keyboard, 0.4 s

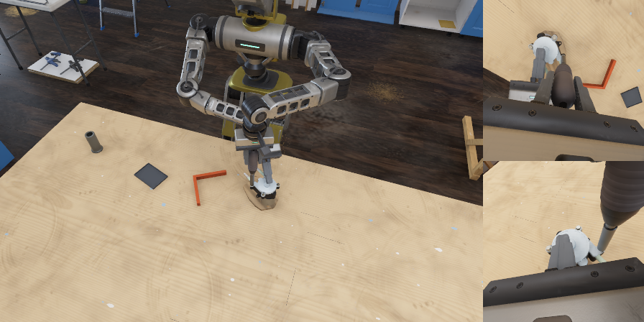R 91 888 664, 17 53 -83, -98 0 -20, 0. L 33 774 660, -1 100 1, -100 -1 -10, 32. Base. Camera 1002, 0 76 65, 100 1 0

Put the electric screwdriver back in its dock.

L> a1 r18 x10
